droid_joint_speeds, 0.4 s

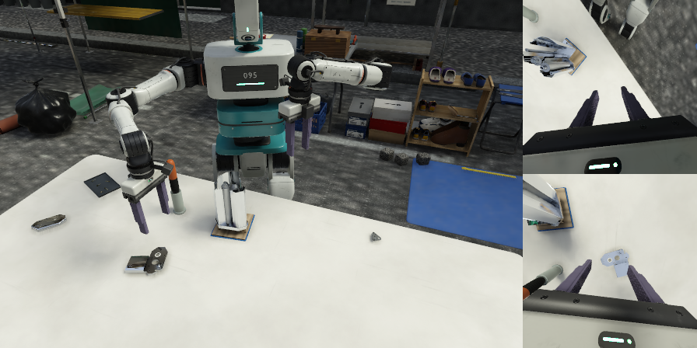R joints 88 39 -85 64 -93 90 -35, 591 -307 167, 2 2 -100, 87 -49 1, 86. L joints 101 35 -80 101 102 -104 -75, 433 139 297, 0 1 -100, -58 81 0, 54. Torso joints 359. Base. Camera 1400 -17 887, -82 3 -58, 5 100 -2

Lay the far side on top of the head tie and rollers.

[-0.18, -0.05, -0.02, -0.52, -0.02, -0.24, -1.14, 0.33, 0.00, 0.00, 0.00, 0.00, 0.00, 0.00, 0.00, 0.58, 0.000, 0.000, 0.000, 0.000]
